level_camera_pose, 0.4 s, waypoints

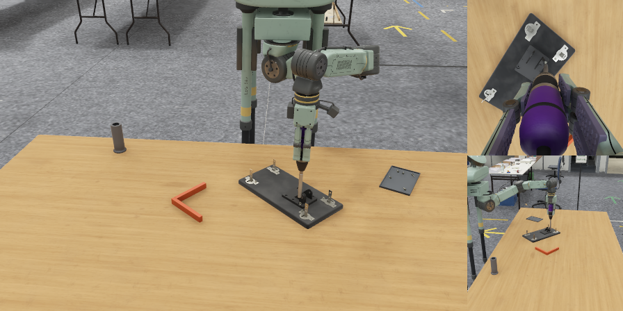R 185 587 1050, 0 100 0, -24 0 -97, 36. Base. Camera 788, 0 50 87, 100 1 0
R546647512500600500476500403036 B500500500

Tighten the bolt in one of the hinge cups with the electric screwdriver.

R546646511500600500476500403020
